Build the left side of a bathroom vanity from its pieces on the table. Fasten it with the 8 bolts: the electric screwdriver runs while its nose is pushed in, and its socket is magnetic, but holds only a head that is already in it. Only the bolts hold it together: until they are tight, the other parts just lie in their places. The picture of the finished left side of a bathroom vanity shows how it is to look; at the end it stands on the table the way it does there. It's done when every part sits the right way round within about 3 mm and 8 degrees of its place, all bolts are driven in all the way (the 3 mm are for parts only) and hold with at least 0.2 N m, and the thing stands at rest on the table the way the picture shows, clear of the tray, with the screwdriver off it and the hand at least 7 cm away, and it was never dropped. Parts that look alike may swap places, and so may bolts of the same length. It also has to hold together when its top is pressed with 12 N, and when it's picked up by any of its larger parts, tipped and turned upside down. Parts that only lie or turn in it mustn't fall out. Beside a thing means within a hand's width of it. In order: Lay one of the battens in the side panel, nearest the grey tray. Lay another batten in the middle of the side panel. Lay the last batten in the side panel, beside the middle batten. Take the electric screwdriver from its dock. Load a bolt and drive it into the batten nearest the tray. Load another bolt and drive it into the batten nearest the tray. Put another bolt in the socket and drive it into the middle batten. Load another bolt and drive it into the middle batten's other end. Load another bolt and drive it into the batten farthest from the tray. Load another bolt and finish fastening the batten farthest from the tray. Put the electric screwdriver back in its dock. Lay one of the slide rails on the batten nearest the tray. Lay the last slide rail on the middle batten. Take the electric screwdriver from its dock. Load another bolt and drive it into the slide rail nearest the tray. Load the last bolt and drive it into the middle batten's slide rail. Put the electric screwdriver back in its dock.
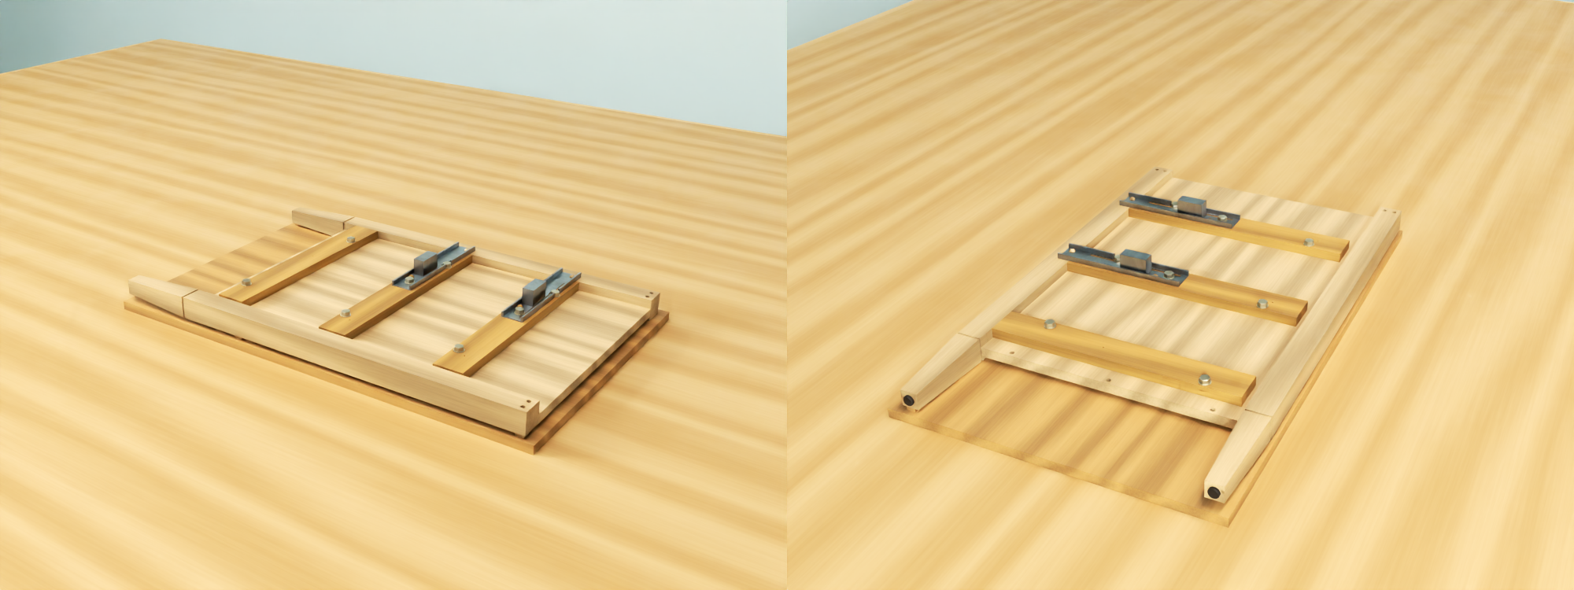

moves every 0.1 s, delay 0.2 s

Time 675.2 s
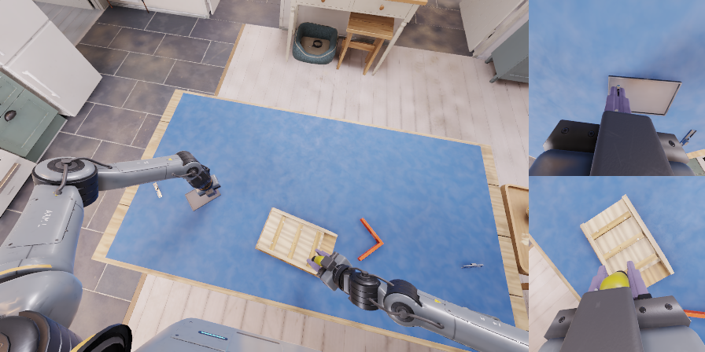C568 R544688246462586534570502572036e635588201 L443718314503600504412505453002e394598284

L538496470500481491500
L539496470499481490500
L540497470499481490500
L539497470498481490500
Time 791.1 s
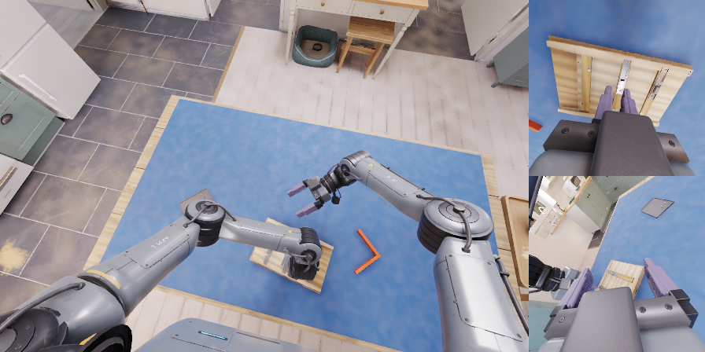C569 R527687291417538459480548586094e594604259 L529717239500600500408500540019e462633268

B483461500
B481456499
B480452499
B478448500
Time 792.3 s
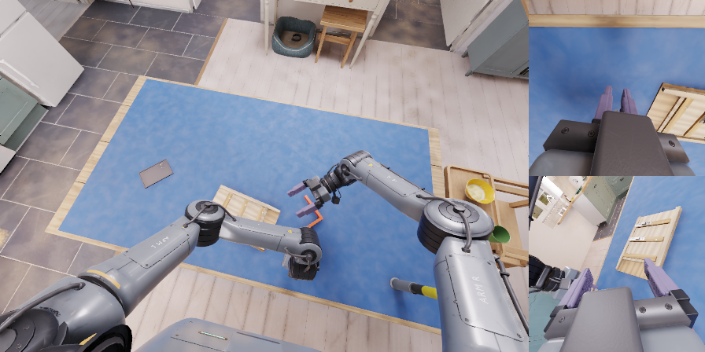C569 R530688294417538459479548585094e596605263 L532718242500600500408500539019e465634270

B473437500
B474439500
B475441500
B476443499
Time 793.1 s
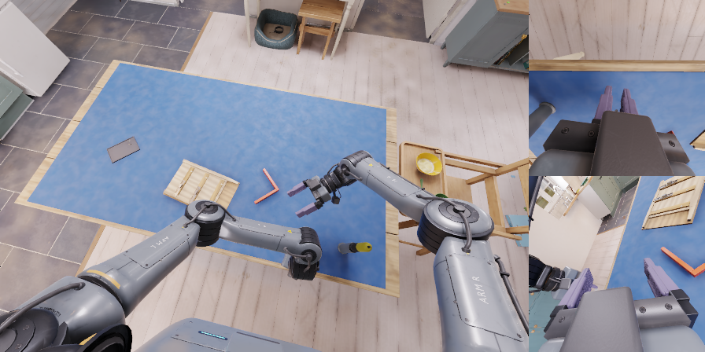C569 R531683289417538459479548586094e597600258 L533713237500600500408500539019e465629266

B485465500
B487470500
B490476500
B492482500
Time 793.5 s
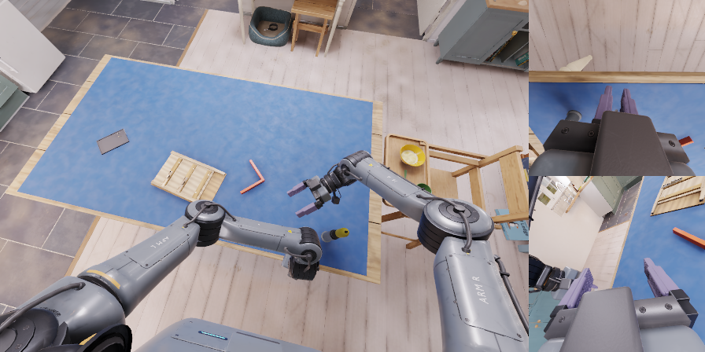C569 R528682292417538460480548586094e594599261 L530712241500600500408500540019e463628270

B495489500
B498495500
hold
hold
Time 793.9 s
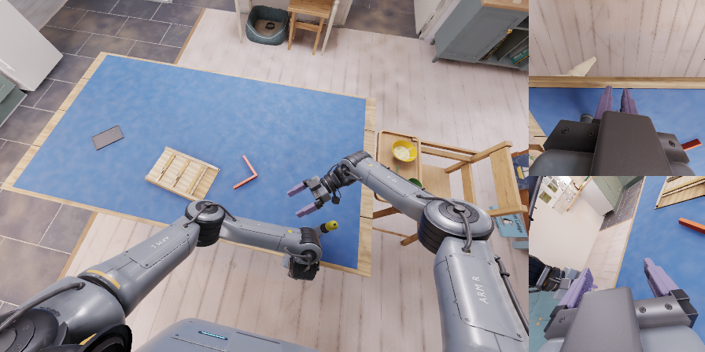C569 R527684291418538458478548585094e593601261 L529714240500600500408500538019e462630267

hold
hold
hold
hold
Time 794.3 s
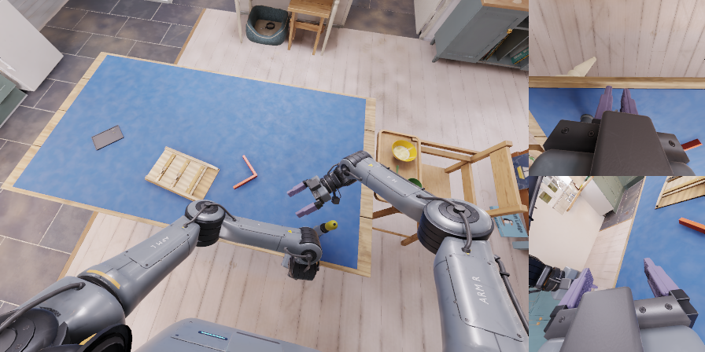C569 R526684292417538458478548585094e593601262 L529714240500600500408500538019e462630267

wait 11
R502497499500501499500
R504491497501502498500
R509482494503503495500
R516472491504505492500
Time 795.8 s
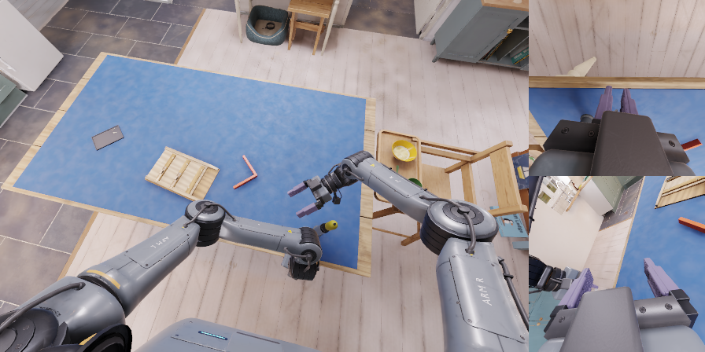C569 R527683291417539459480548586094e594600261 L529714240500600500408500538019e462630267

R521465490505507491500
R522462489506507491500
R521462488506507490500
R520461488506507490500
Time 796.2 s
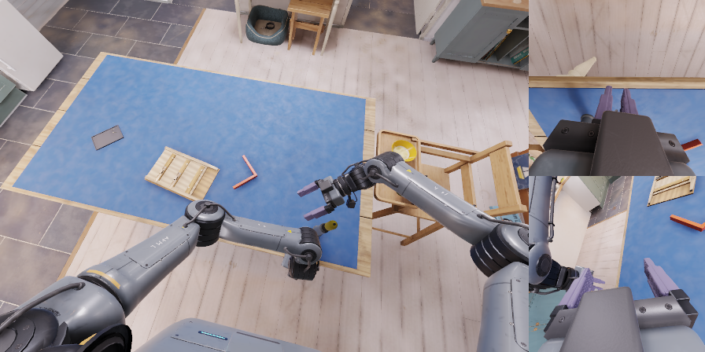C569 R534670287420551469493543590094e613595249 L529714240500600500408500538019e461630267

R521464488505507490500e528474464
R522469488505508490500
R524483487506509490491
R525504486507509489500
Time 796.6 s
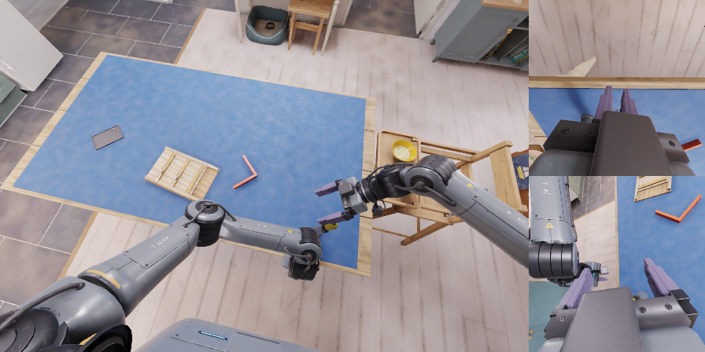C569 R544654283427566484510534594094e629584232 L529714240500600500408500538019e461630267

R526521485508509489482
R528531484508510488500
R530534483508511488475
R529533484508511488500
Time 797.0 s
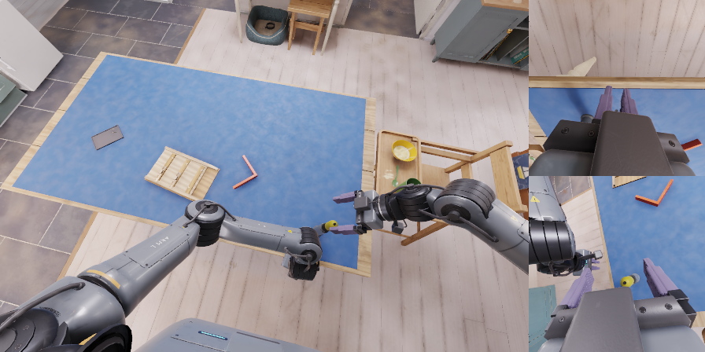C569 R555657276438578503528519594084e636579216 L529713240500600500408500538019e461630267

R524528487507509490497
R517519491505506493500
R510511496503504496500
R504504499
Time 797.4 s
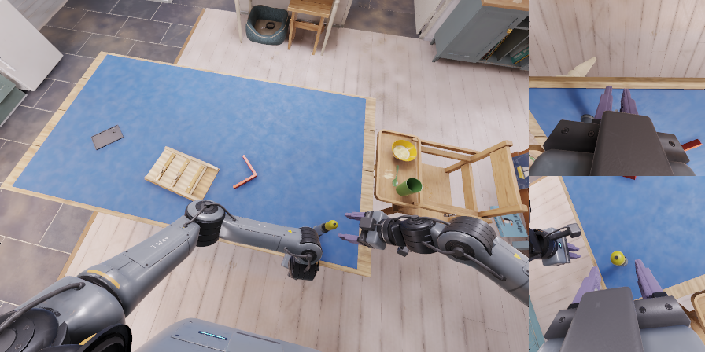C569 R567670270453586520544503590064e639579202 L529713240500600500408500538019e462630267

hold
R500500500
hold
hold
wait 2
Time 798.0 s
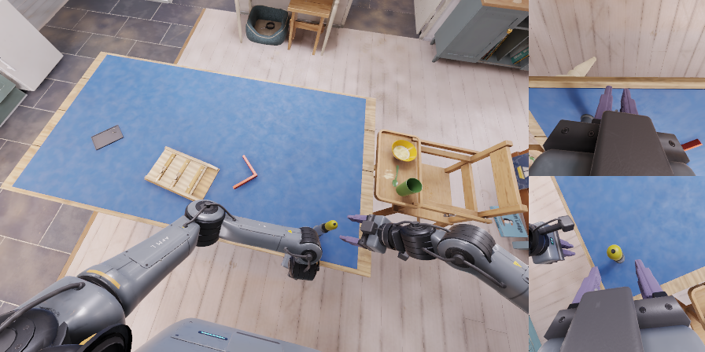C569 R569672270455587523546501589064e639578199 L529713240500600500408500538019e462630267

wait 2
R499502501
R497506502
R493513503
R489521505
R486525506e495513521
R486525508
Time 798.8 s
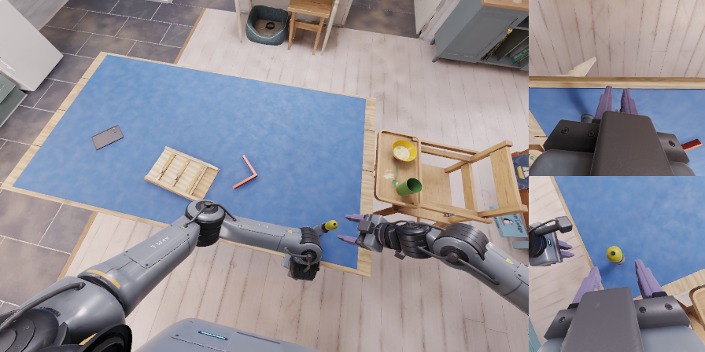C569 R567675271455587522546501589064e639580202 L529713240500600500408500538019e462630267

R488522508
R488520505
R489519505
R491518505
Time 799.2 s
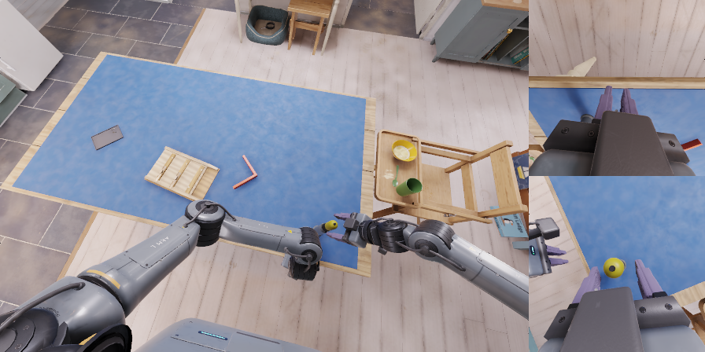C569 R561686274455587522546501589064e636586210 L529713240500600500408500538019e462630267

R493514504
R495509502
R498505501
hold
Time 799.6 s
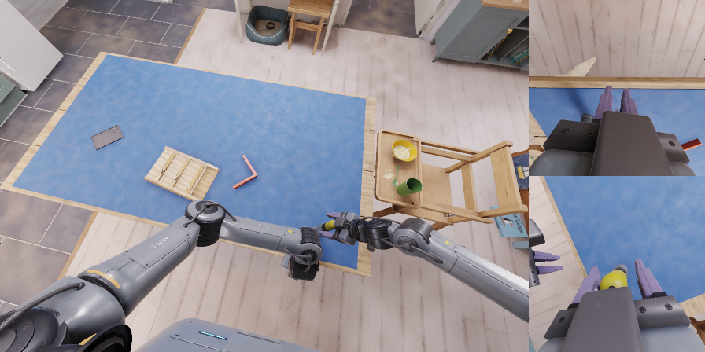C569 R557693276455587522546501589064e634592215 L529713240500600500408500538019e462630267

hold
R500500500500500500460
R500500500500500500460
R500500500500500500460
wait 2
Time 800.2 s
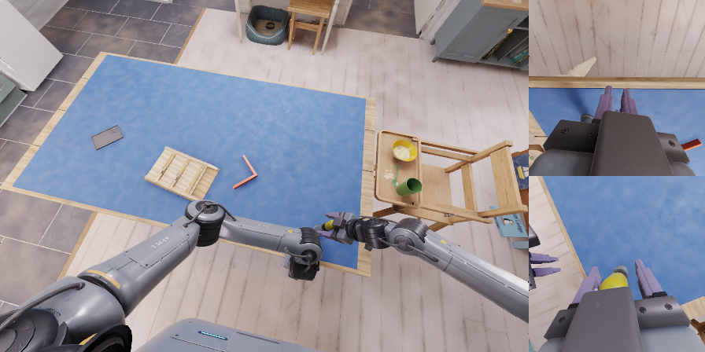C569 R557695276455587522546501589064e633593216 L529713240500600500408500538019e462630267

R500500500500500500460
R500500500500500500460
hold
hold
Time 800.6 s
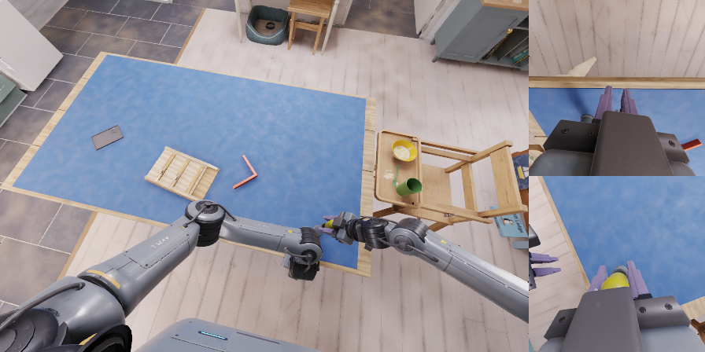C569 R556695276455587522546501589037e633593216 L529713240500600500408500538019e462630267

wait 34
R500498500
R500493500
R500485500
R501476500
R501468501
R501464501
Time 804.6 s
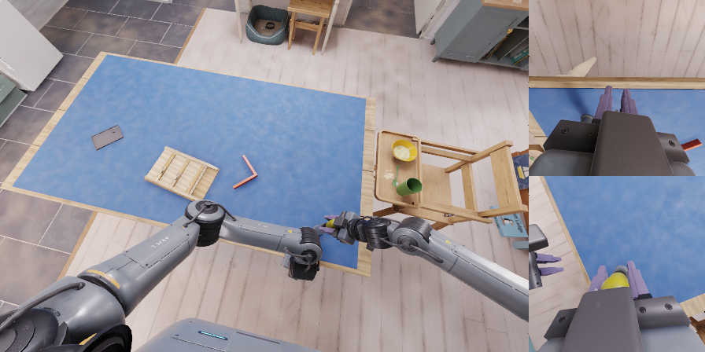C569 R556690276456587522546501589037e634591215 L529713240500600500408500538019e462630267

R500463500
R499463500
R499465500
R500467501e503484498
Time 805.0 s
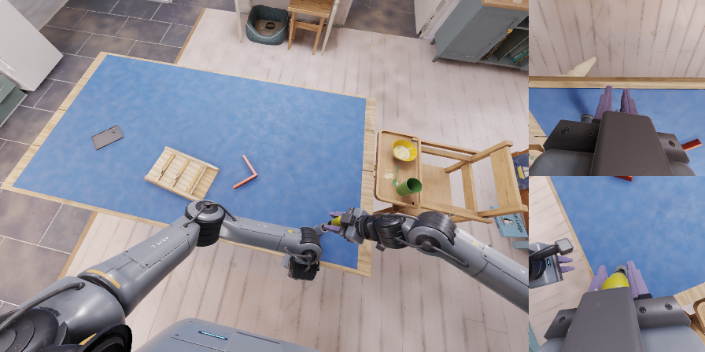C569 R557675276456587523546501589037e636585212 L529713240500600500408500538019e462630267

R500472500
R500481500
R500489499
hold
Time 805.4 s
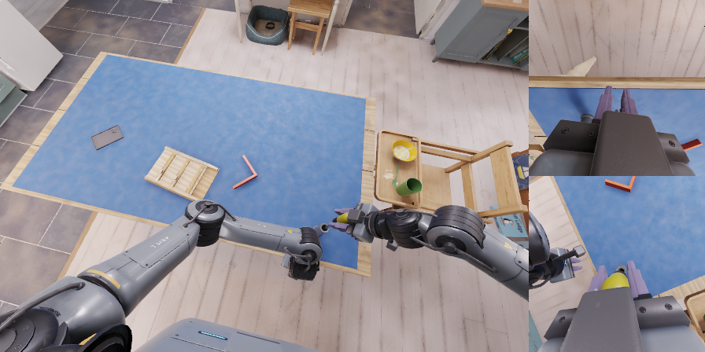C569 R557662276456587523546500589037e638579210 L529713240500600500408500538019e461630267

hold
hold
hold
hold
B500501500
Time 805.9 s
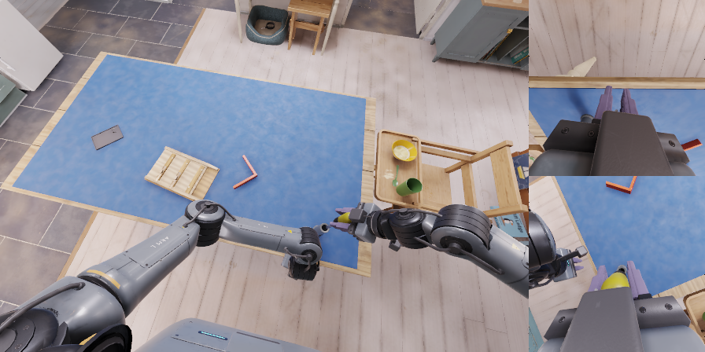C569 R557660276455587523546501589037e638578209 L529713240500600500408500538019e462630267

B502505500
B504511500
B506518500
B508524500
B509530500
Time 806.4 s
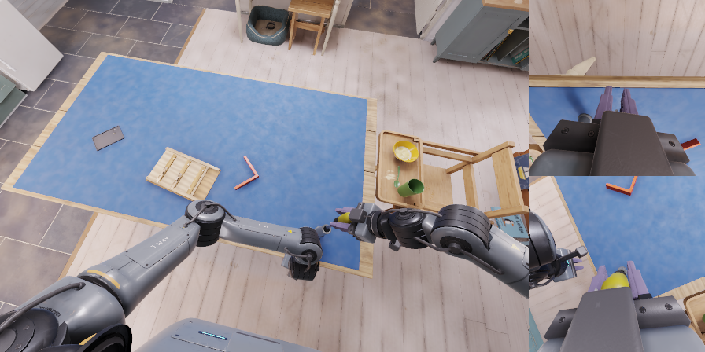C569 R552663275456587523547501588037e633581207 L524716240500600500408500539019e458633267

B511536500
B513542500
B515547500
B517551500
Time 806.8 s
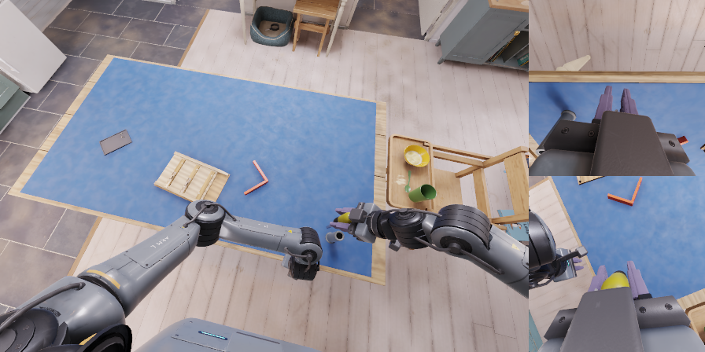C569 R555660278456587523547501588037e638578209 L527713243500600500408500539019e462630269

B518555500
B519558500
B520561500
B521564500
